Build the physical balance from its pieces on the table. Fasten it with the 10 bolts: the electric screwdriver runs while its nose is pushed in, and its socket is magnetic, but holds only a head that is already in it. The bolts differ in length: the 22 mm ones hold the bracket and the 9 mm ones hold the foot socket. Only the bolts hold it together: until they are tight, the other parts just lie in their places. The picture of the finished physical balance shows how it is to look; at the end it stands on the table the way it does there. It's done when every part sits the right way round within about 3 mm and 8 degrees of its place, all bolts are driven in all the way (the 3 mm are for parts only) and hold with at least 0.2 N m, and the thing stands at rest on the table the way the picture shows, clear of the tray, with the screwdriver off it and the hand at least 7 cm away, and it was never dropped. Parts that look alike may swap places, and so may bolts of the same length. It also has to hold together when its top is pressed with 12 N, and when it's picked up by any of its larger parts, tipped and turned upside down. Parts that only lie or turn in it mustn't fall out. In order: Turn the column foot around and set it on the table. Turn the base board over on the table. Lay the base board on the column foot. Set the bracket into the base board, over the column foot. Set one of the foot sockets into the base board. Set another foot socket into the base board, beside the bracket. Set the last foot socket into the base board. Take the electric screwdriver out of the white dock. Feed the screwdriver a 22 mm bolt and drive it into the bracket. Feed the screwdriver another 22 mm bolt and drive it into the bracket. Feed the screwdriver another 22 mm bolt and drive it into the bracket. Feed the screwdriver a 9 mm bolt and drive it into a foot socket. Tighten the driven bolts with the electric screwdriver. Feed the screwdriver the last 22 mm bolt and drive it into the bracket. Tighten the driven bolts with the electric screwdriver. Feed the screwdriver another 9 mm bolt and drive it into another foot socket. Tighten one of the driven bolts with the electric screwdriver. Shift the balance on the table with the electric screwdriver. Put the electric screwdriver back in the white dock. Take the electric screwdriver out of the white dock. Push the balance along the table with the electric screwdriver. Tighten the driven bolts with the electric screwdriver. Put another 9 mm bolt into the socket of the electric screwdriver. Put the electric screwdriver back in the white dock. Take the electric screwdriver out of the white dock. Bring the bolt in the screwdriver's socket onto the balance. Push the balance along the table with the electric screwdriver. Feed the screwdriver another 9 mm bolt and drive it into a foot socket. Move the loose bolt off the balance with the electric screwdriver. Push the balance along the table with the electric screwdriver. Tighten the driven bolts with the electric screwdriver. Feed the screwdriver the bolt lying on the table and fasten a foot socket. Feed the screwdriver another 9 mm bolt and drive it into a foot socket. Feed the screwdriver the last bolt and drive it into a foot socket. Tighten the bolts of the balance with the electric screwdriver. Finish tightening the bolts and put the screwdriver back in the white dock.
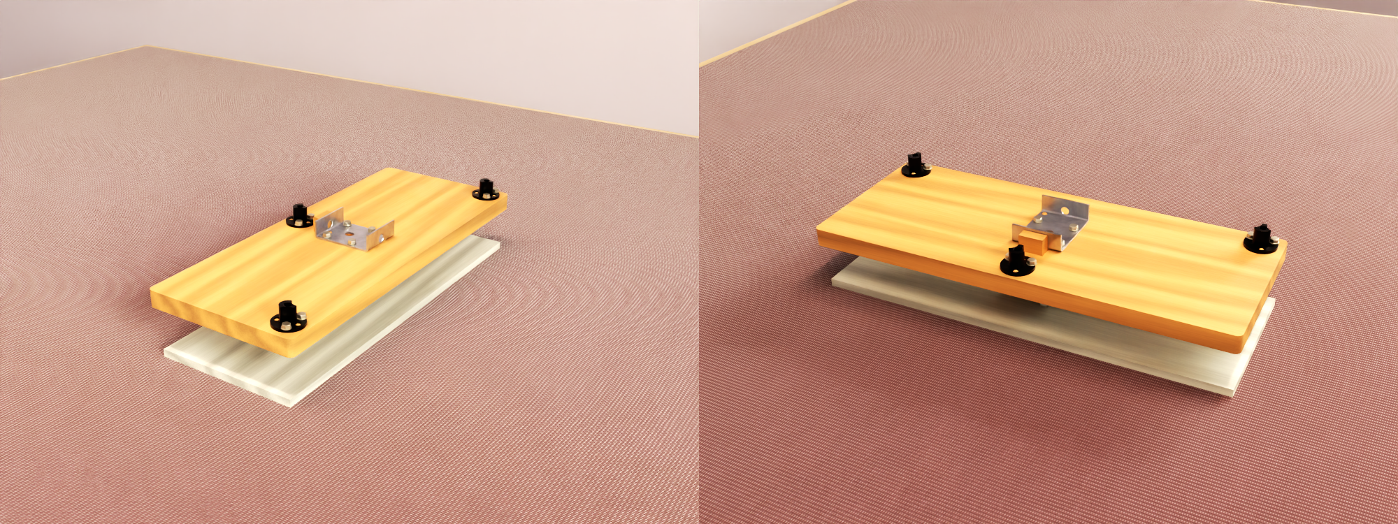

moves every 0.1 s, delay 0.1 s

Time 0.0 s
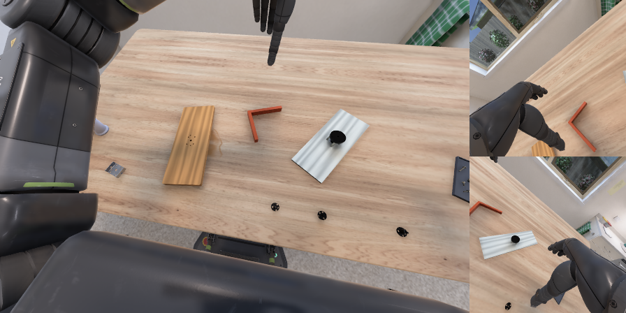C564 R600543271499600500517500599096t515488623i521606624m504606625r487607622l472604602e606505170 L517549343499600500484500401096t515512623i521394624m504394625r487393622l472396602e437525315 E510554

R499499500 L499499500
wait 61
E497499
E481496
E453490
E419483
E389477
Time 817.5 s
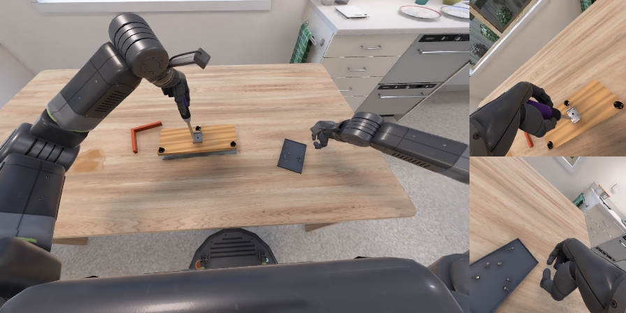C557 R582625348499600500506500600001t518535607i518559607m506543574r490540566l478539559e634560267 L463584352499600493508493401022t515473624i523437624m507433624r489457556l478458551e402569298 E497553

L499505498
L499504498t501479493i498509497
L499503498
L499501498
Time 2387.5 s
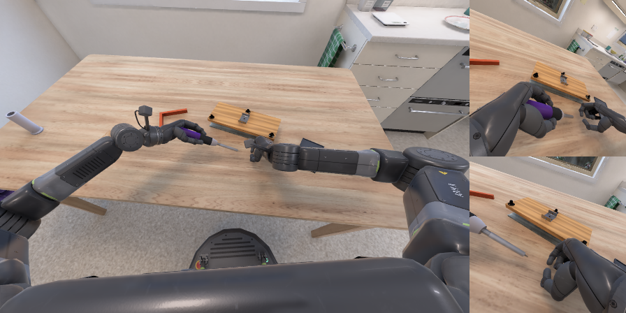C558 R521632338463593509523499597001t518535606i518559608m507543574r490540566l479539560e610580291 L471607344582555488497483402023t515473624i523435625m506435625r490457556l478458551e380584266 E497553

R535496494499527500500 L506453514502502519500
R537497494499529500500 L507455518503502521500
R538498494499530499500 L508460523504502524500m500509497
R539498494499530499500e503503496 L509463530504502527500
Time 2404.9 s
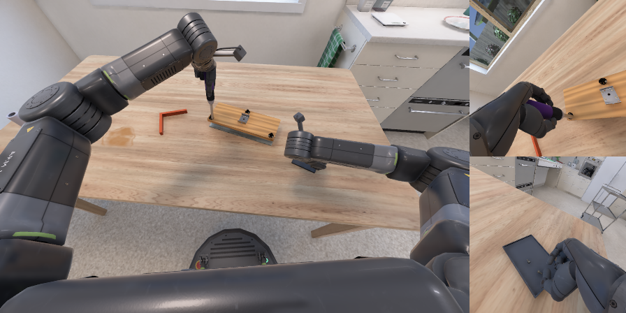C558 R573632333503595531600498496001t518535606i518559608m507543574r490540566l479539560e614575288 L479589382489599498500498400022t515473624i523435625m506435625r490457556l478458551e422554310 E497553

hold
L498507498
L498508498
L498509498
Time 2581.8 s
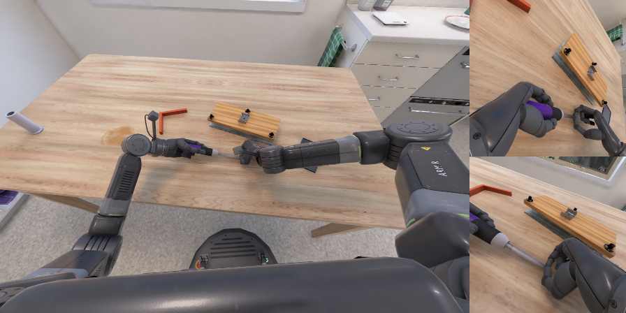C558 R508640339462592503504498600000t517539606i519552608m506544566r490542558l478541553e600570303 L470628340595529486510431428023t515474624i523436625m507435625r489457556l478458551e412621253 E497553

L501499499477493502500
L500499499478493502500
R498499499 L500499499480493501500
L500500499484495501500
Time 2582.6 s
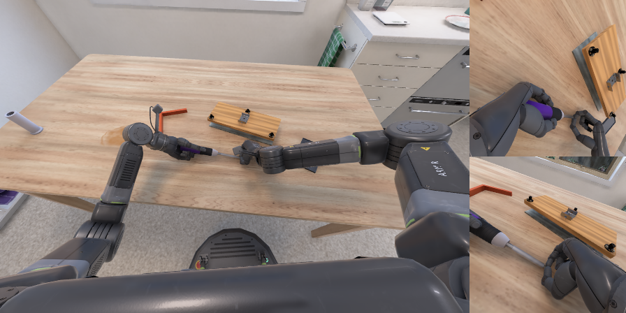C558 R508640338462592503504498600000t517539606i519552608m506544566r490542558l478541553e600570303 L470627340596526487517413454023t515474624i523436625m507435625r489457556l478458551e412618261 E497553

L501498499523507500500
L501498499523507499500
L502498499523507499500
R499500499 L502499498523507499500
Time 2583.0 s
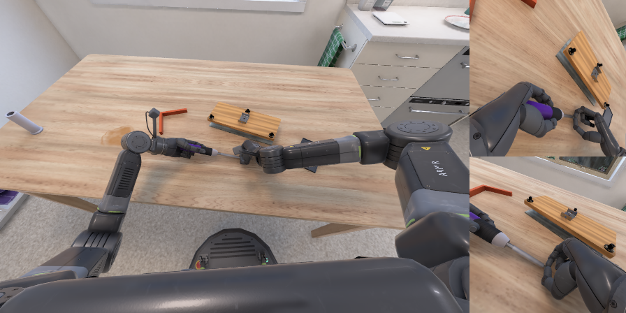C558 R508640338462592503503498600000t517539606i519552608m506544566r490542558l478541553e600570303 L470627340595529486509434425023t515474624i523436625m507435625r489457556l478458551e411620254 E497553

L502498498523508499500
L502498498523508500500
L502498498523507500500
L502498498523507499500
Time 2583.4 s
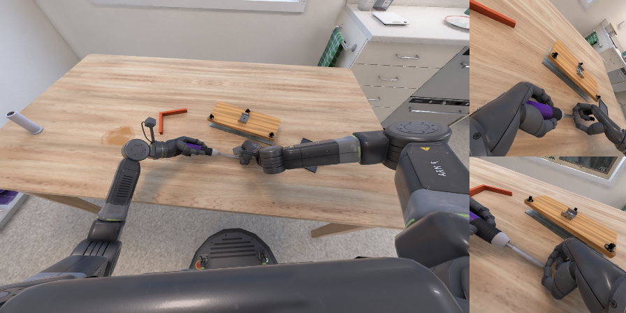C558 R508640338462592503503498600000t517539606i519552608m506544566r490542558l478541553e600570303 L470627340593533485501457410023t515474624i523436625m507435625r489457556l478458551e412621250 E497553

L502499499519506499500
L502499499514504500500
L502499499508502500500
hold
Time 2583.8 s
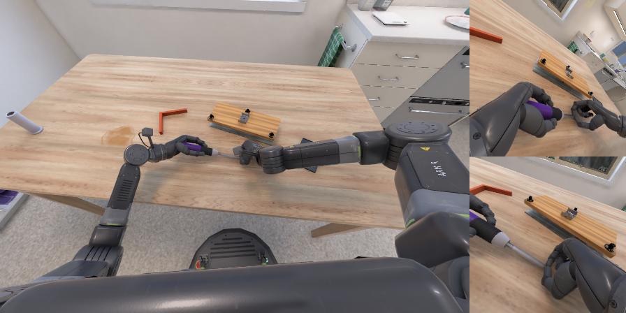C558 R508640339462592503504498600000t517539606i519552608m506544566r490542558l478541553e600570303 L470627340593535486494479402023t515474624i523436625m507435625r489457556l478458551e413623247 E497553

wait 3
Rt501503498
R500498500t501502499r500500501l501500501
R501498500i500499500m500500501
R504498499t500501499m500500502r500500502l501499502
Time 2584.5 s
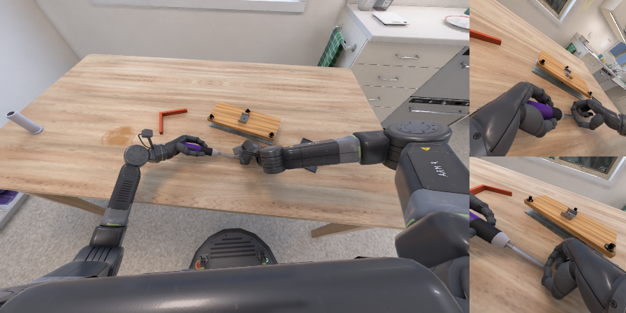C558 R508640339462592503503498600000t517539606i519552608m506544566r490542559l479541553e600570303 L470627340593535487493480402023t515474624i523436625m507435625r489457556l478458551e413623246 E497553

R506498499m500499503 Lt501476492
R509498499r500499502l500499502
R510499499i500498499m500500502
R508499499
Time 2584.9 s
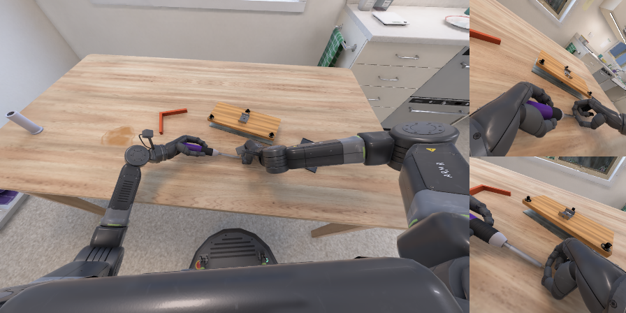C558 R511640338461592503503498600000t517539605i519552608m506543569r490541561l479540556e602570301 L471627340593535487493480402023t515474624i523436625m507435625r489457556l478458551e414623246 E497553

R506500499t501501500r500500501l500500501
Rm500500501
hold
Rm500500501
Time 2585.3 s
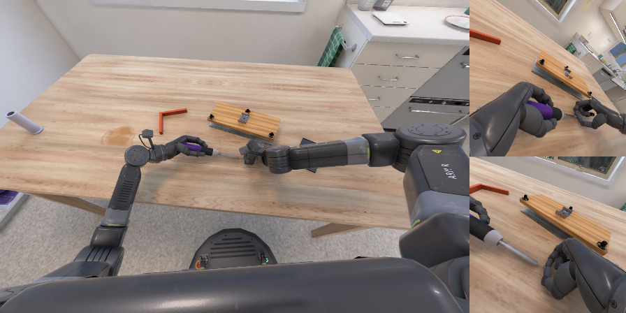C558 R513640338462592503503498600000t518539606i519552608m506543570r490541562l479540557e604570300 L470627340593535487493480402023t515474624i523436625m507435625r489457556l478458551e414623246 E497553

Rr500500501
Rm500500501
hold
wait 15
Rt500501500
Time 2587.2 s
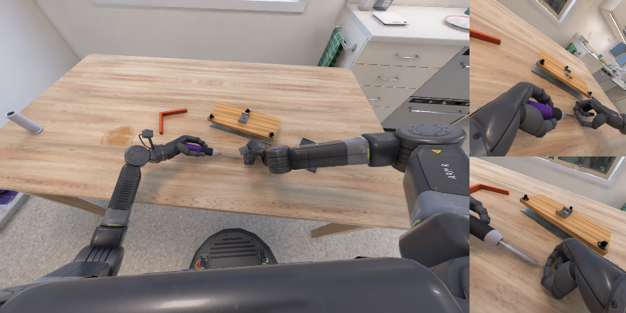C558 R513640338462592503503498600000t518539606i519552608m506543571r490541563l479540557e603570300 L470627340593535487493480402023t515474624i523436625m507435625r489457556l478458551e414623246 E497553

hold
hold
hold
hold
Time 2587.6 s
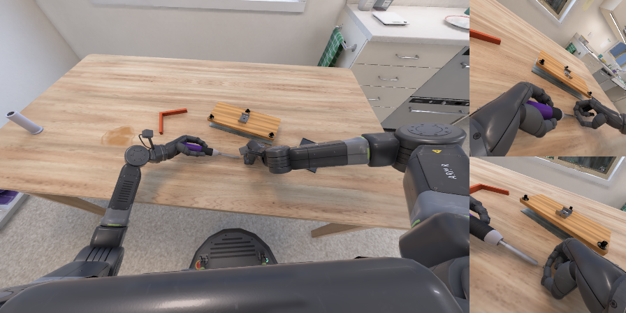C558 R513640338462592503503498600000t518539606i519552608m506543571r490541563l479540557e603570300 L470627340593535487493480402023t515474624i523436625m507435625r489457556l478458551e414623246 E497553

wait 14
R499499500e497497503 L500497499
R497499500 L500496498
R495498500
R495498500 L499498498
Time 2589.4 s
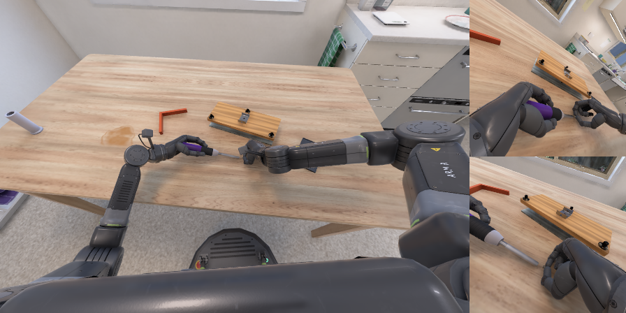C558 R512640339462592503503498600000t518539606i519552608m506543571r490541563l479540557e603569301 L470627340593535487493480402023t515474624i523436625m507435625r489457556l478458551e413623246 E497553

R496499499 L499499499
L500500499
R499499499
R500499500
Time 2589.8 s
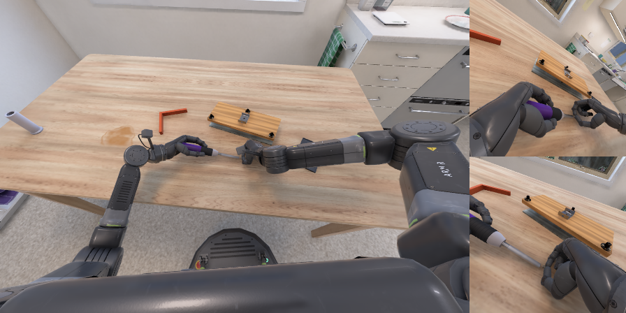C558 R510640338462592503503498600000t518539606i519552608m506543571r490541563l479540557e601569302 L470627340593535487493480402023t515474624i523436625m507435625r489457556l478458551e413623246 E497553

L500499499500499500500
hold
hold
Lt502475492
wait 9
R499499499t500503498i501497498r500500499
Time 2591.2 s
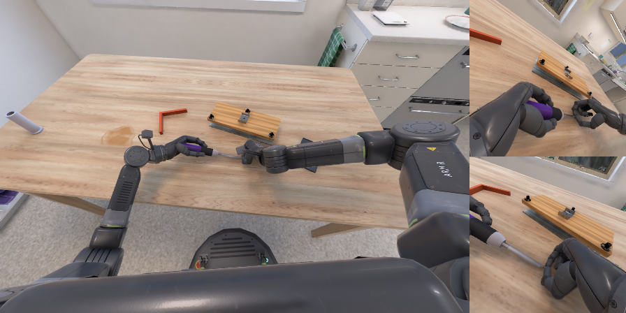C558 R510640339462592503503498600000t518539606i519552608m506543571r490541563l479540557e601569302 L470627340593534487494480402023t515474624i523436625m507435625r489457556l478458551e413623246 E497553

R497499497m500501498r500500498l500500498
R495499497t500504498i501496498m500500497r500500497
R496499498m500500497l500501498
Rm500500497r499501498l500501498
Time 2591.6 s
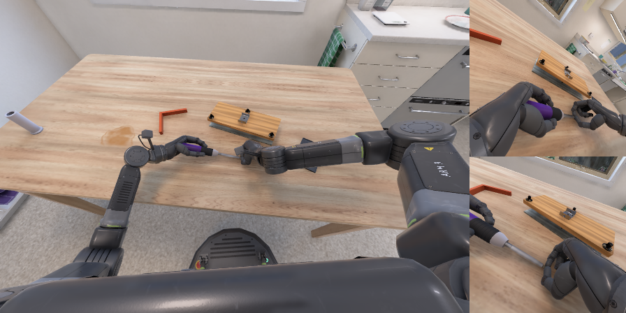C558 R509640338462592503503498600000t518539606i520552608m506544568r490541561l478540555e601570302 L470627340593534487494480402023t515474624i523436625m507435625r489457556l478458551e413623246 E497553

R500500499
Rr500501498
R499499499
R499497499
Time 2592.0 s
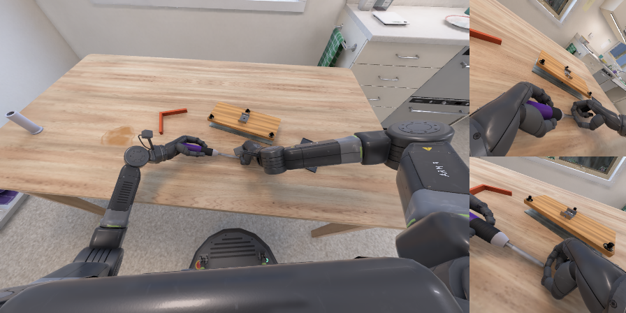C558 R509640338462592503503498600000t518539606i520551608m506544566r490542558l478541553e600570303 L470627340593534487494480402023t515474624i523436625m507435625r489457556l478458551e413623246 E497553

Lt503475492
R499497499500499500500
hold
hold
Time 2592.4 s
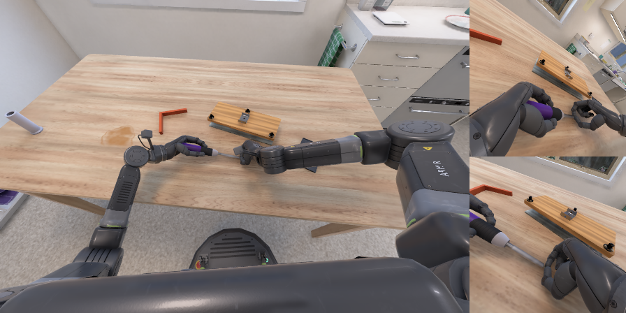C558 R508640338462592502503498600000t517539606i520551608m506544566r490542558l478541553e600570303 L470627340593534487494480402023t515474624i523436625m507435625r489457556l478458551e413623246 E497553

R499499500
hold
hold
R499499499
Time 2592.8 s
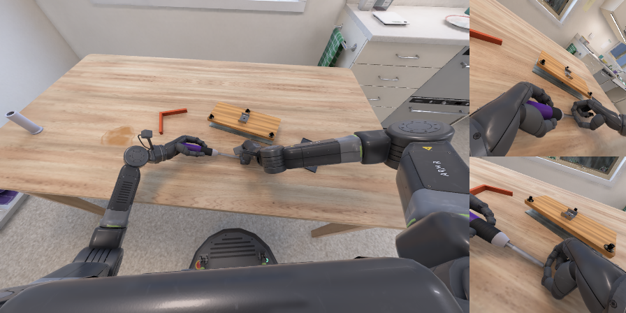C558 R508640338462592502503499600000t517539606i520551608m506544566r490542558l478541553e600570303 L470627340593535488494480402023t515474624i523436625m507435625r489457556l478458551e413623246 E497553

hold
hold
hold
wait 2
R499499499 L501499499498500500500e504501501
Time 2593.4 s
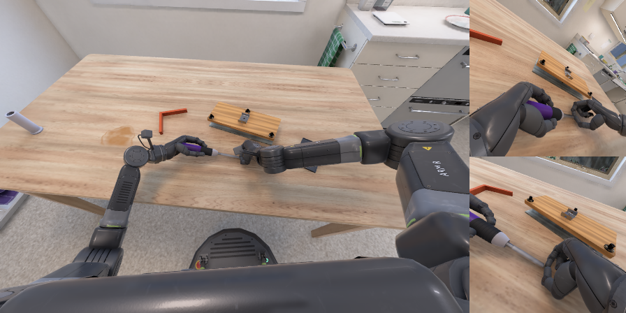C558 R508640338462592502503498600000t517539606i520551608m506544566r490542558l478541553e600570303 L470627340593535488494480402023t515474624i523436625m507435625r489457556l478458551e413623246 E497553

L501499499494498500500
L502500499488496501500
L502500499482495501500
Ri500497498 L502499499479494501500t502475492
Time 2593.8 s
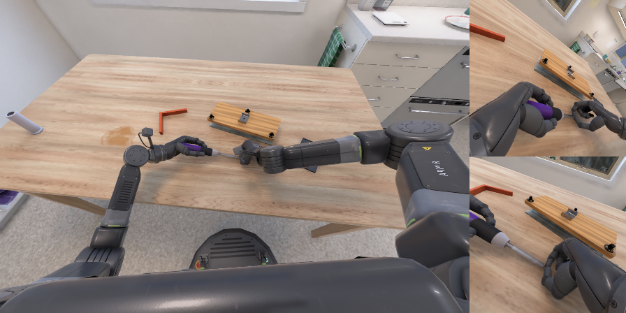C558 R508640338462592502503498600000t517539606i520551608m506544566r490542558l478541553e600570303 L470627340593534488497472404023t515474624i523436625m507435625r489457556l478458551e414623246 E497553

R498499498 L502499499477493501500
L502500499477493501500
Rt501504498 L501500499477493501500
L501500499477493501500
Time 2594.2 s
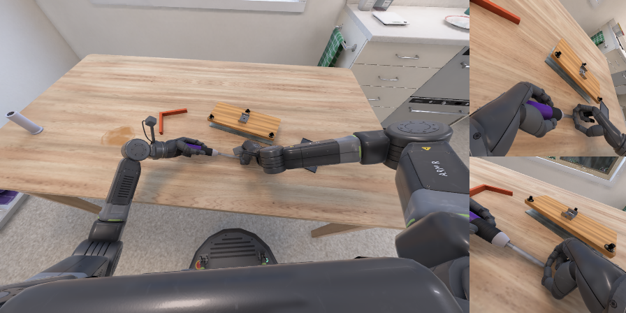C558 R508640338462592503503498600000t517539606i519552608m506544566r490542558l478541553e600570303 L470627340594530486507442419023t515474624i523436625m507435625r489457556l478458551e412621252 E497553

R499499498 L501500499477493501500
L502500499477494501500
L502499499477493501500
R498499499 L501499499478493501500
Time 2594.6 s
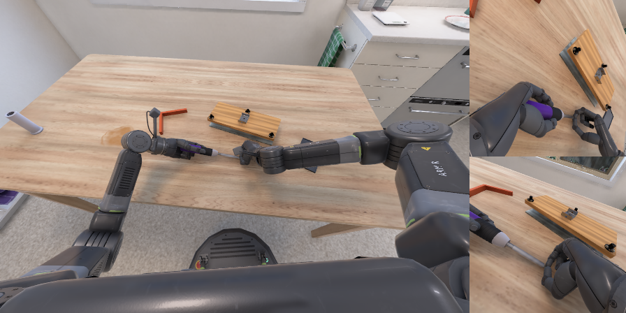C558 R508640338462592503503498600000t517539606i519552608m506544566r490542558l478541553e600570303 L470628340595527486514420442023t515474624i523436625m507435625r489457556l478458551e412619258 E497553

L501500499481494501500
L501500499488497501500
R499498498 L502499499501501500500
R499497498 L502498499513504500500
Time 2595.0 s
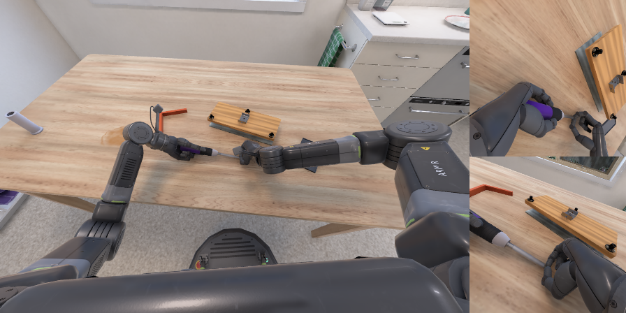C558 R508640338462592503503498600000t517539606i519552608m506544566r490542558l478541553e600570303 L470628340596525487518410462023t515474624i523436625m507435625r489457556l478458551e412618262 E497553

L502498498519506500500
L502498499522507500500
R498498499 L502498499523507500500
R498499499 L502498499523507500500
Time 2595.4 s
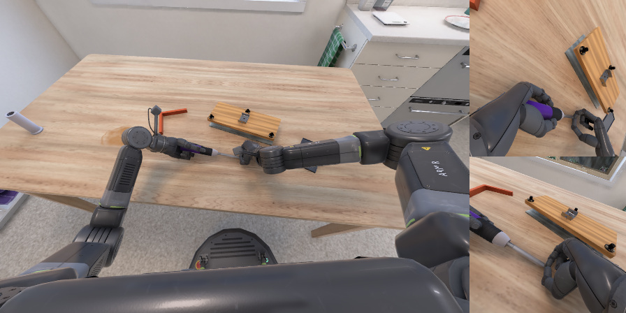C558 R508640338462592502503498600000t517539606i519552608m506544566r490542558l478541553e600570303 L470627340595527486514420441023t515474624i523436625m507435625r489457556l478458551e412619258 E497553

R498500499 L502498498523507500500
L502499498523508499500
L502499498523508499500
R499498499 L502499499523507499500
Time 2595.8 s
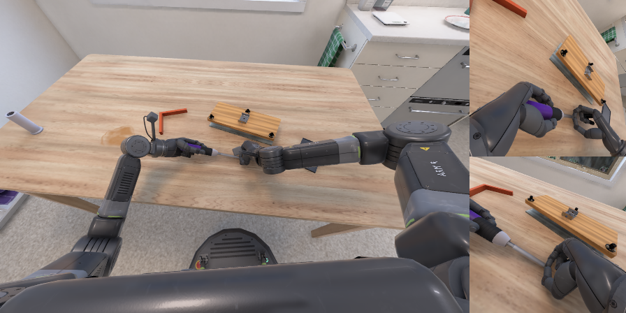C558 R508641338462592502503498600000t517539606i519552608m506544566r490542558l478541553e599570303 L470627340594531486506442419023t515474624i523436625m507435625r489457556l478458551e412621252 E497553

L502498499523507500500
L502498498521507500500
R499497498 L502499498517506500500
L501499498512504499500
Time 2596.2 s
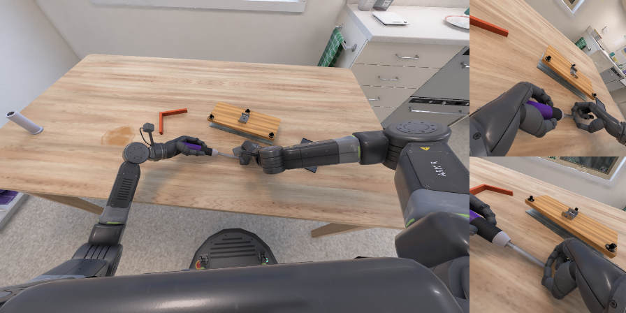C558 R508641338462592502503498600000t517539606i519552608m506544566r490542558l478541553e599570303 L470627340593534486497470405023t515474624i523436625m507435625r489457556l478458551e413623248 E497553

Rt502504498
L501499499503500500500
hold
hold
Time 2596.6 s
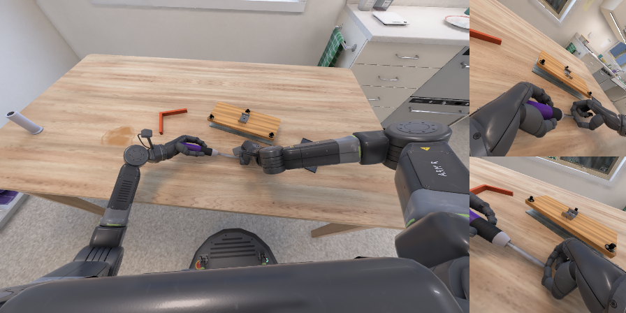C558 R508640338462592502503498600000t517539606i519552608m506544566r490542558l478541553e600570303 L470627340593534487493480402023t515474624i523436625m507435625r489457556l478458551e414623246 E497553

hold
R500499499t502503498i501497498
R501499499m500500501r500500501
R503499499t501502499i500498499r500499502l501500501
R505498498m500500502l501500502
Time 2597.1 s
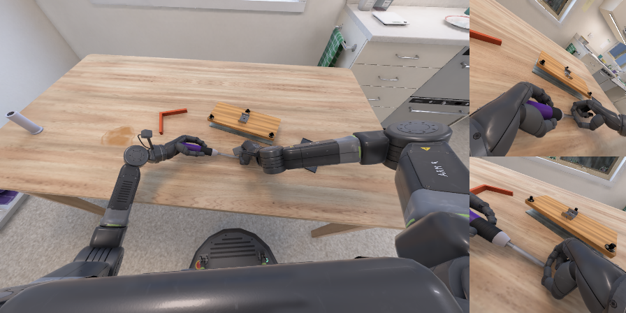C558 R508640338462592502503498600000t518539606i519552608m506544566r490542558l478541553e600570303 L470627340593534487493481402023t515474624i523436625m507435625r489457556l478458551e414623246 E497553

R508498499m500500502r500499502
R510499499m500500502l500499502 L501499499
R509499499t500501499m500500502r500500502
R507500498e504496498
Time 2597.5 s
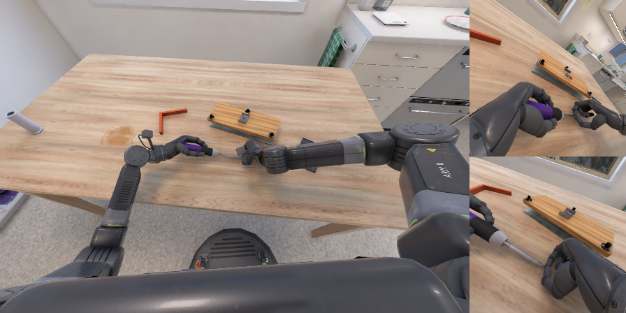C558 R511640338462592502503498600000t518539606i519552608m507544568r490541561l479540555e602570301 L470627340593534487493481402023t515474624i523436625m507435625r489457556l478458551e414623246 E497553

R504500499m500500502
Ri500499499
Rl500500501
hold
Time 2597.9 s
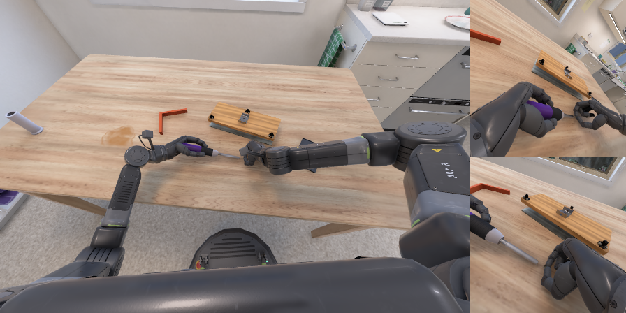C558 R512640338462592502503498600000t518539606i519552608m507543570r490541562l479539556e603569301 L470627340593534487493481402023t515474624i523436625m507435625r489457556l478458551e414623246 E497553

Rr500500501
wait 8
R501499499
hold
hold
hold
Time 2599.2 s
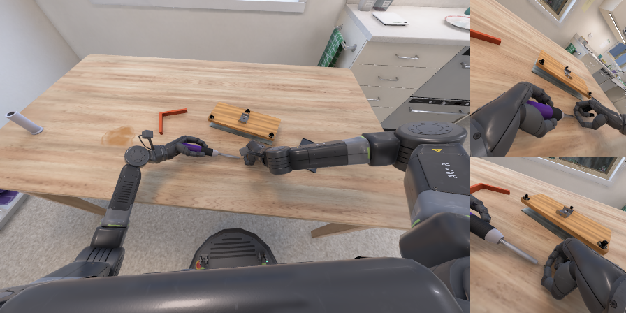C558 R513640338462592502503498600000t518539606i519552608m507543571r490541563l479539557e603569301 L470627340593534487493481402023t515474624i523436625m506435625r489457556l478458551e414623246 E497553

hold
Lm499509497
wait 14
Lt501475492
hold
hold
hold
hold
hold
hold
R499499499
R498499500 L500497499
R497499500
R496498501 L499497499500500501500
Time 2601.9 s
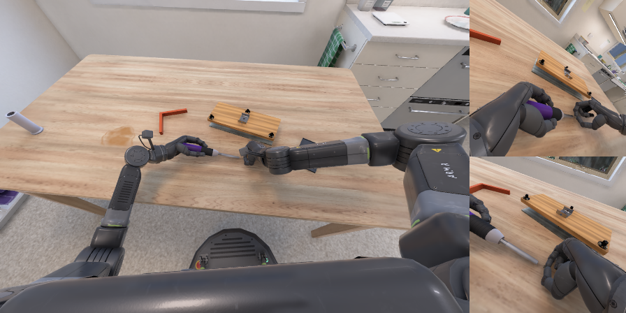C558 R512640338462592502503498600000t518539606i519552608m507543571r490541563l479539557e603569301 L470627340593534487493481402023t515474624i523436625m506435625r489457556l478458551e414623246 E497553

R495498501500501500500 L499498499
R496499501 L500499499
L500500499
R500499499
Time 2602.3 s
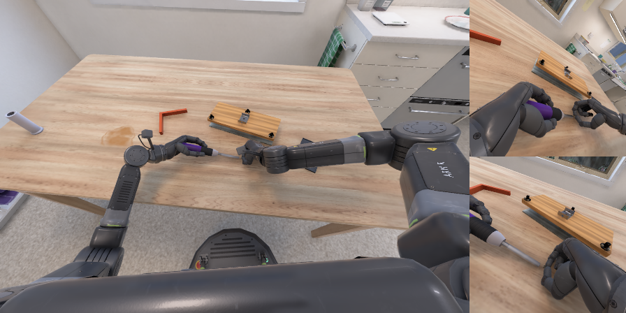C558 R510640339462592503503499600000t518539606i519552608m507543571r490541563l479539557e601569302 L470627340593535487494481402023t515474624i523436625m506435625r489457556l478458551e414623246 E497553

hold
hold
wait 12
R498499499t501503498i501497498r500500499l500500499
R496499499t501504498m500500498r500500498l500501498
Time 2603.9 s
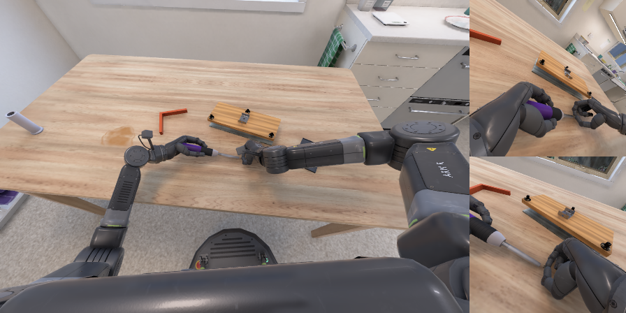C558 R511640339462592503503499600000t518539606i519552608m507543571r490541563l479539557e601569302 L470627340593534487493481402023t515474624i523436625m506435625r489457556l478458551e414623246 E497553

R495498498m500500497r500500497
Rt500504498m500500497r500500497l501501498
Rm500500497l500500498
Rm500501498r499501498l500500498
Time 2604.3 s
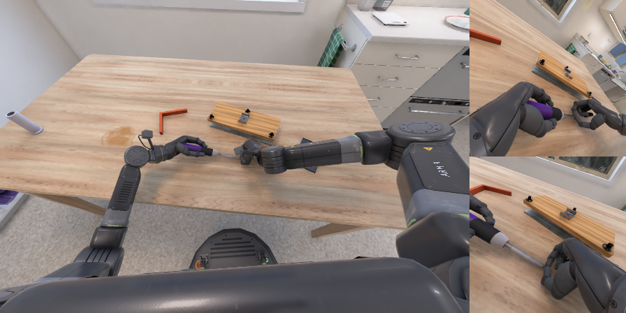C558 R509640338462592503503499600000t518539606i520552608m507543568r490541560l479541555e600570303 L470627340593534487493481402023t515474624i523436625m506435625r489457556l478458551e414623246 E497553

hold
R500500500
hold
R500499499
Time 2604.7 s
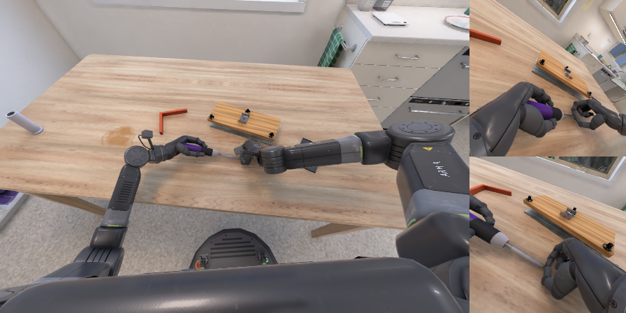C558 R509640338462592503503499600000t518539606i520552608m507544566r490542558l478541553e600570303 L470627340593534487493481402023t515474624i523436625m506435625r489457556l478458551e414623246 E497553

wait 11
R499499500
hold
R499499499t501504498
R499499499
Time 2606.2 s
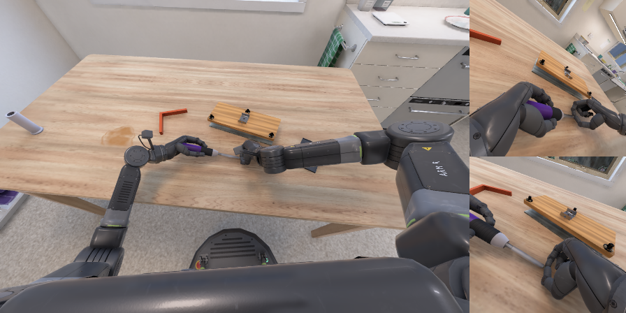C558 R509640339462592503503499600000t518539606i520552608m507544566r490542558l478541553e600570303 L470627340593534487493481402023t515474624i523436625m506435625r489457556l478458551e414623246 E497553

R499498499i500497499
hold
R499497499
hold
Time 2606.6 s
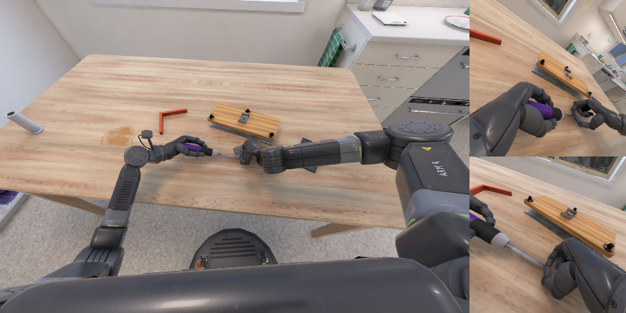C558 R508640338462592503503499600000t518539606i519552608m507544566r490542558l478541553e600570303 L470627340593534487493481402023t515474624i523436625m506435625r489457556l478458551e414623246 E497553

R499498499
R499499499
hold
R498500499
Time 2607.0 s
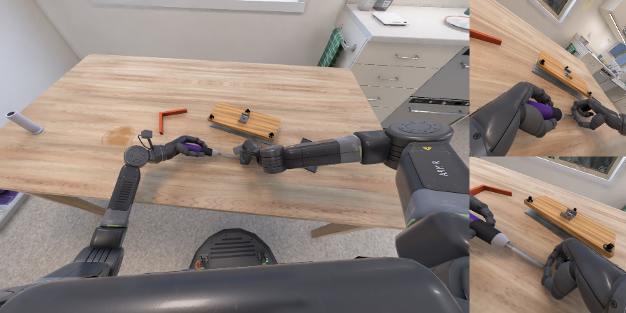C558 R508640338462592503503499600000t518539606i519552608m507544566r490542558l478541553e600570303 L470627340593534487493481402023t515474624i523436625m506435625r489457556l478458551e414623246 E497553

hold
R499500499
hold
hold
hold
